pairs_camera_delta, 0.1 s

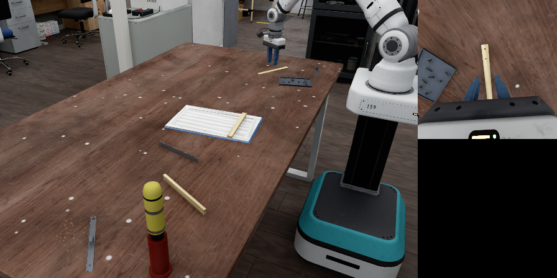R 314 -385 1735, -1 86 51, -52 -44 73, 33. Base. Camera 603, 0 -86 -51

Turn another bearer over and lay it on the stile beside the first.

position x=+12 y=+0 z=+8 rotation rx=-0.1 ry=+0.0 rz=-0.1
